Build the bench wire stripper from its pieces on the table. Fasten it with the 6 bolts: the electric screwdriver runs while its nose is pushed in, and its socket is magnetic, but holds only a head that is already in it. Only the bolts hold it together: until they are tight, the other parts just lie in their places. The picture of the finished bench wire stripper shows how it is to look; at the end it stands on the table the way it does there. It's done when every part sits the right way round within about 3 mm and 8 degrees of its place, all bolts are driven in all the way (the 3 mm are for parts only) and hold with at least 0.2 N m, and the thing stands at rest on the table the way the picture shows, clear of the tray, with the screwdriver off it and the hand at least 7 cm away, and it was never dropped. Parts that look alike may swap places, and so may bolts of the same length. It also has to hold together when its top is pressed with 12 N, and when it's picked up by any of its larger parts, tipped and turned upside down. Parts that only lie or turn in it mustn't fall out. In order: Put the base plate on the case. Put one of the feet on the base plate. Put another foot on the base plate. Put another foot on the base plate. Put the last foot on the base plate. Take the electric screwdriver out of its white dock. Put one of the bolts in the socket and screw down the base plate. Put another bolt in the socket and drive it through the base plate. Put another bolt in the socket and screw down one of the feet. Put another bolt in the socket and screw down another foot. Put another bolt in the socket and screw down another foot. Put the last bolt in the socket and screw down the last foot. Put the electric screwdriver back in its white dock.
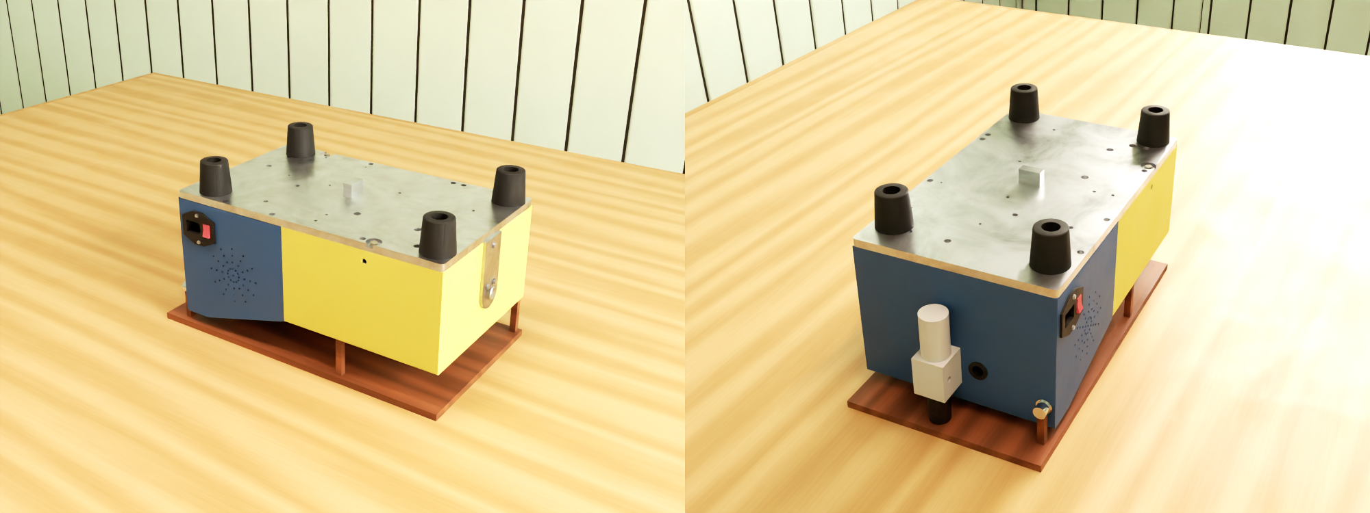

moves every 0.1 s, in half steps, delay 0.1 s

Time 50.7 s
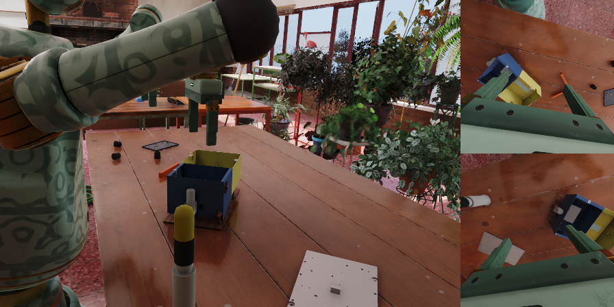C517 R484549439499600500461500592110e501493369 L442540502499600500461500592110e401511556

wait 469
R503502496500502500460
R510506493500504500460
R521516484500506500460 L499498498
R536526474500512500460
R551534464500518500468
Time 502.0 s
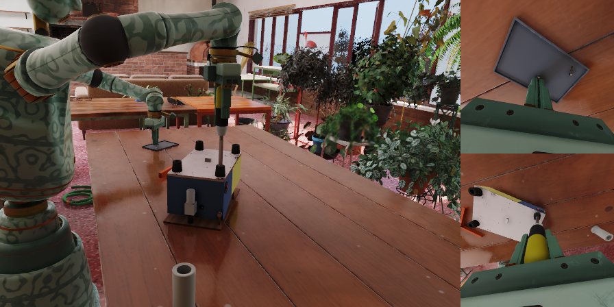C517 R496542467501600501539501408033e440499420 L417614649501600500472500404002e347538653

R497502499
R498502501
hold
R500502500
R500504500
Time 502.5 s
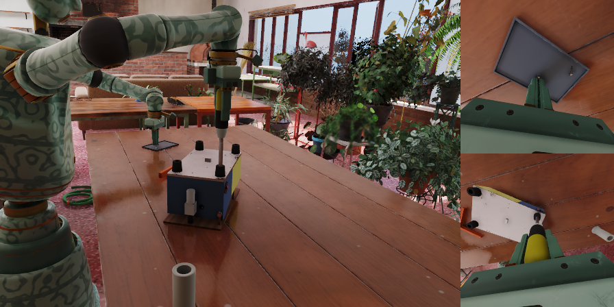C517 R496543467501600501539501408033e440500420 L417614649501600500472500404002e347538653

R500504500
R500502500
R500502500
R500502500
R497496499
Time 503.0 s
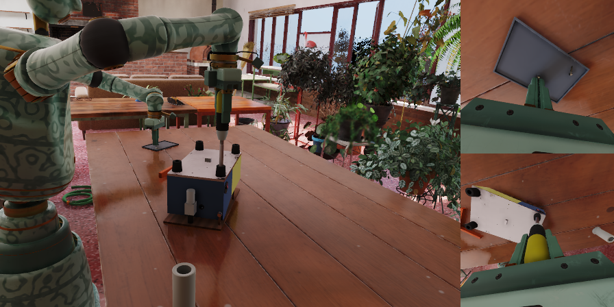C517 R496544467501600501539501408033e440500420 L417614649501600500472500404002e347538653

hold
hold
R500498500
hold
hold
hold
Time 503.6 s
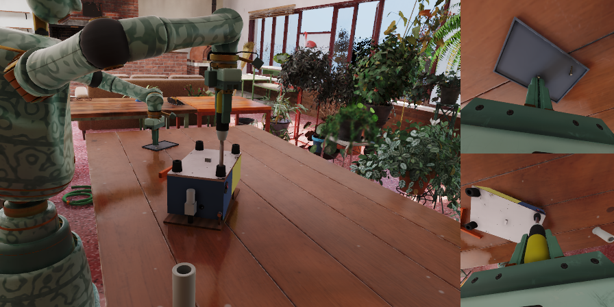C517 R496544467501600501539501408033e441500420 L417614649501600500472500404002e347538653

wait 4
R496496502
hold
R496496500
R495496498
R495496496
R498496496
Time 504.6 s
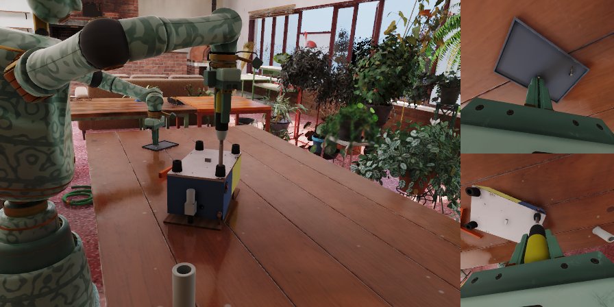C517 R495544467501600501539501408033e440501420 L417614649500600500472500404002e347538653

R502498499
R503498501
R501498502
R499496503
hold
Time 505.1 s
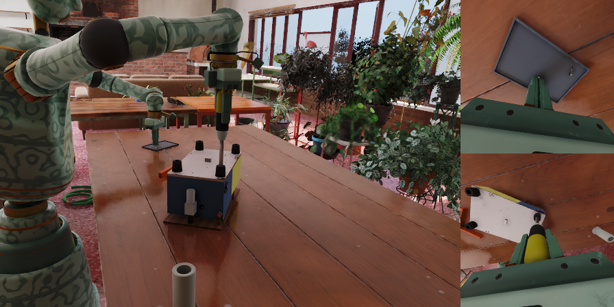C517 R496544467500600501539501408033e440500420 L417614649500600500472500404002e347538653

R496496502
R496498500
R495498498
R496498497
R498496496
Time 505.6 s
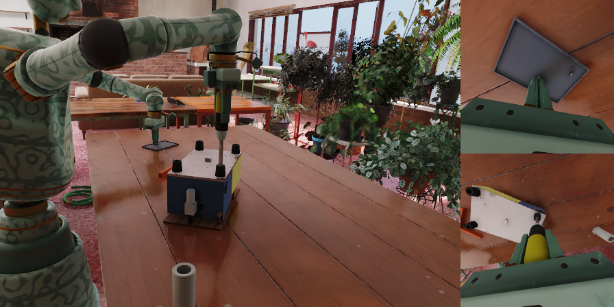C517 R495544467501600501539501408033e440501420 L417614649501600500472500404002e347538653

R501496497
R502498499
R501498502
R501498502
R498498501
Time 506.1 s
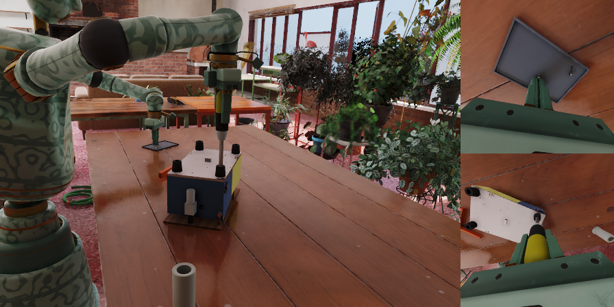C517 R496544467500600501539501408033e440501420 L417614649501600500472500404002e347538653

hold
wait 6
R497496499
R496494500
hold
hold
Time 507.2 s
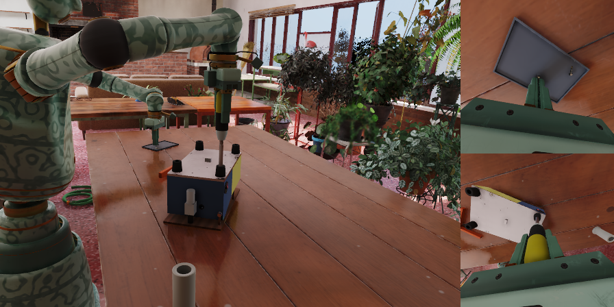C517 R496544467501600501539501408033e440501420 L417614649500600500472500404002e347538653

R498498501
R498500501
hold
R497498499
hold
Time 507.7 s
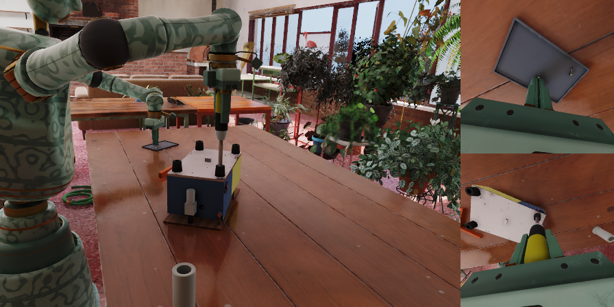C517 R495544467501600501539501408033e440501420 L417614649501600500472500404002e347538653

hold
hold
hold
R498500501
hold
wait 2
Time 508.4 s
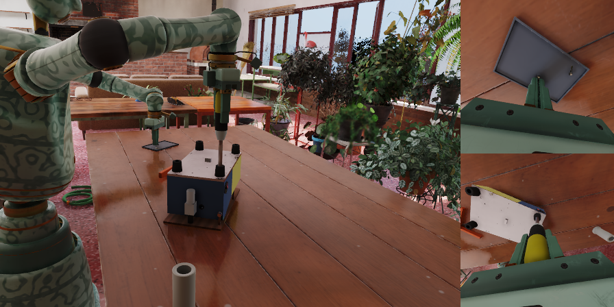C517 R495544467501600501539500408033e440501420 L417614649501600500472500404002e347538653

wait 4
R499500498
hold
R500498496
R503498496
R504498498
R503498501
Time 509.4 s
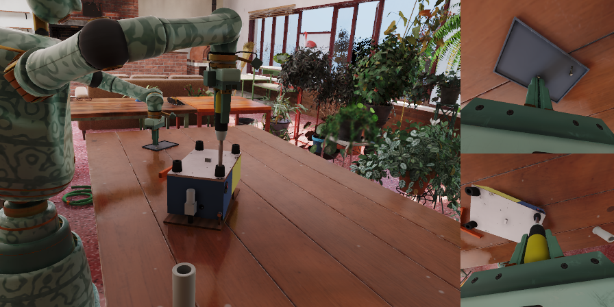C517 R495544467500600501539501408033e440501420 L417614649501600500472500404002e347538653

R502498504
R497498504
R495498503
R494498501
R495498498
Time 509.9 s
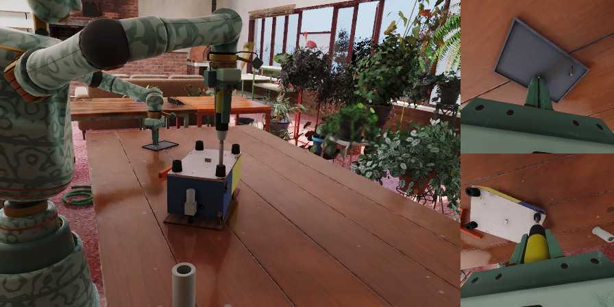C517 R496544467501600501539500408033e440501420 L417614649501600500472500404002e347538653

R496498497
R498498496
R501498497
R504498498
R503498501
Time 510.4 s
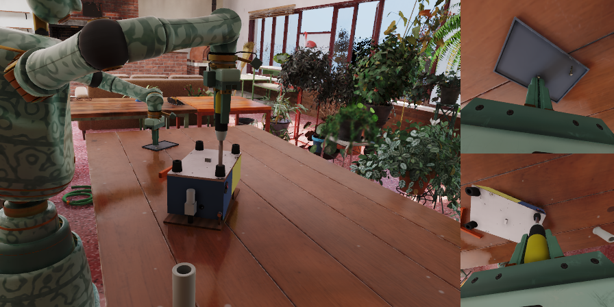C517 R495545467501600502539501408033e440501419 L417614649501600500472500404002e347538653

R501498502
R499498503
R496498502
R496500500
R495500498
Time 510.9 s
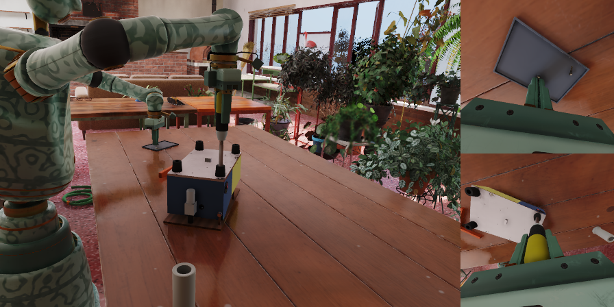C517 R496545467500600501539500408033e441501420 L417614649501600500472500404002e347538653

R497500499
R499500498
hold
R500500500
hold
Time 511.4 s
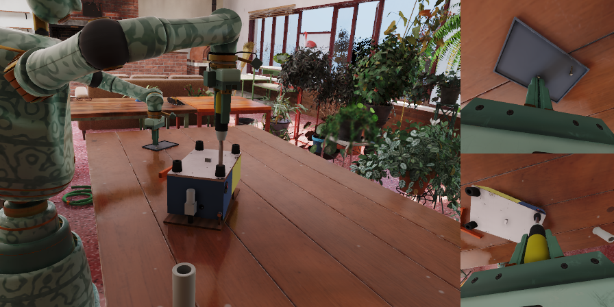C517 R495545467501600501539501408033e440501420 L417614649501600500472500404002e347538653

hold
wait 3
R499504498
R499506498
R499506498
R500506500
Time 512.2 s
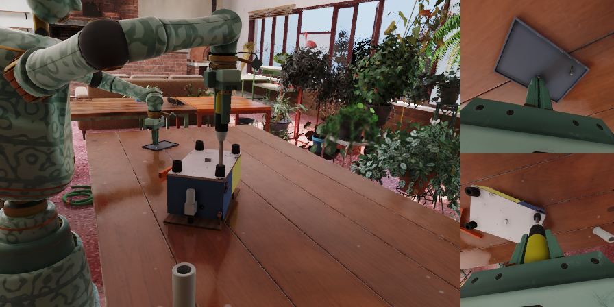C517 R495545467501600501539501408033e440501420 L417614649501600500472500404002e347538653

R500508500
hold
hold
R499508498
hold
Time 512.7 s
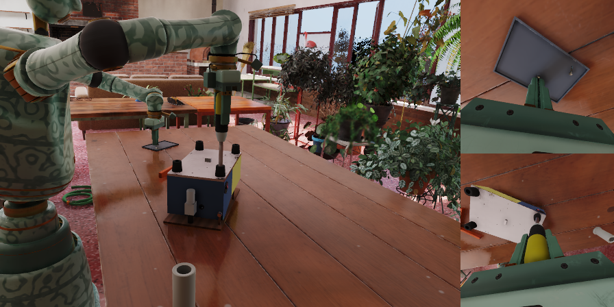C517 R495545467501600501539501408033e440501420 L417614649501600500472500404002e347538653

hold
R500508500
hold
hold
R499508498
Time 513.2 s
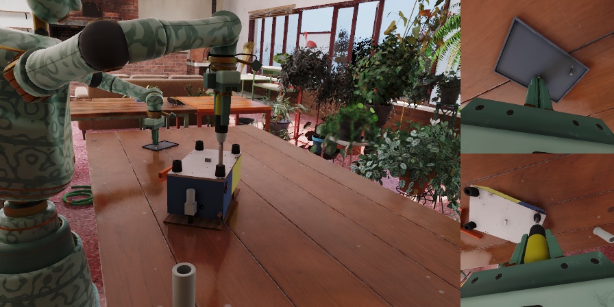C517 R495546467501600501539500408033e440501420 L417614649501600500472500404002e347538653

hold
hold
R500508500
hold
R500508500
